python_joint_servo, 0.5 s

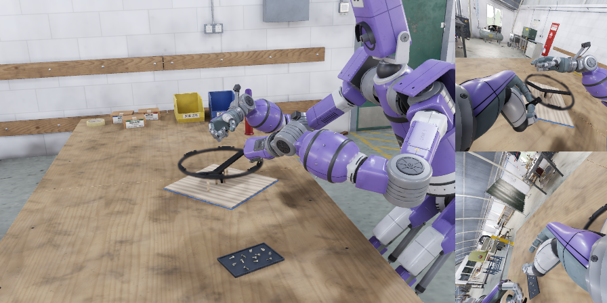R joints 68 33 -20 96 86 -54 66, 602 -69 255, -6 100 -7, 95 3 -31, 17, tips 15 24 125, 16 69 125, 6 44 74, -10 40 66. L joints 86 51 -54 108 96 -46 33, 507 33 202, -28 -71 -64, -91 41 -6, 1, tips 17 -34 106, 19 -56 108, 6 -45 66, -10 -41 59. Torso joints 361. Base. Camera 774 1269 646, -12 -94 -32, -99 14 -4
right.servo_j([1.189, 0.568, -0.348, 1.681, 1.500, -0.945, 1.147])
right.gripper.move(0.017)
right.move_thumb(0.015, 0.024, 0.125)
right.move_index(0.016, 0.069, 0.125)
right.move_middle(0.006, 0.044, 0.074)
right.move_ring(-0.010, 0.040, 0.066)
left.servo_j([1.501, 0.883, -0.945, 1.891, 1.680, -0.797, 0.573])
left.gripper.move(0.001)
left.move_thumb(0.017, -0.034, 0.106)
left.move_index(0.019, -0.056, 0.108)
left.move_middle(0.006, -0.045, 0.066)
left.move_ring(-0.010, -0.041, 0.059)
torso.move(0.361)
base.move(0.000, 0.000, 0.000)

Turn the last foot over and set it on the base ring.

right.servo_j([1.171, 0.536, -0.384, 1.753, 1.378, -0.889, 1.355])
right.move_index(0.015, 0.069, 0.125)
right.move_ring(-0.010, 0.040, 0.065)
left.servo_j([1.518, 0.784, -0.964, 1.793, 1.559, -0.563, 1.249])
left.gripper.move(0.000)
left.move_thumb(0.018, -0.038, 0.105)
left.move_index(0.019, -0.052, 0.106)
